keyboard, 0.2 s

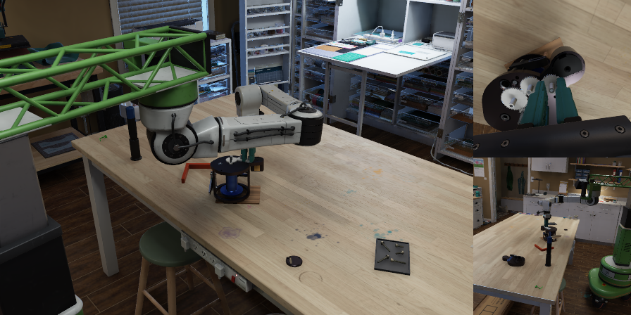R 24 752 1521, 0 100 0, 95 0 -32, 16. Base. Camera 896, -1 44 90, 100 2 0

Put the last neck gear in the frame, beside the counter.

> r4 z6
